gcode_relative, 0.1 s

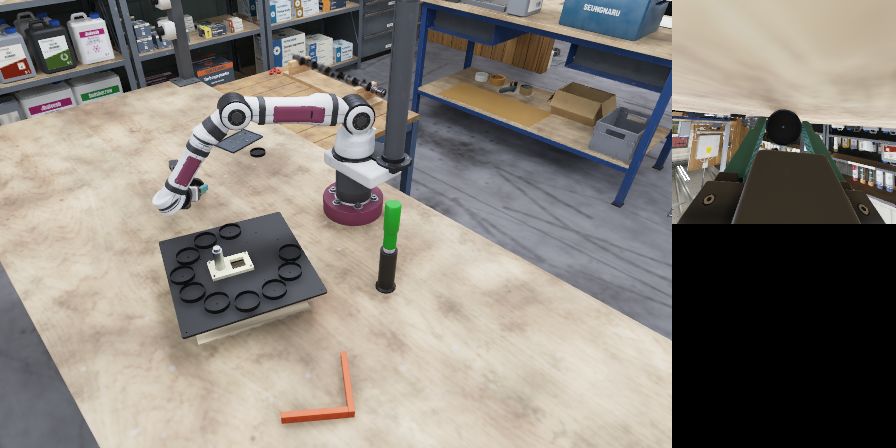R 301 -361 27, -60 -68 -43, 75 -66 1, 51. Camera 798 796 810, -54 -58 -61, -74 67 1

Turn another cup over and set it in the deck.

G91 G1 X0.0 Y0.0 Z2.0 A0.0 B0.0 C0.0 S46.8
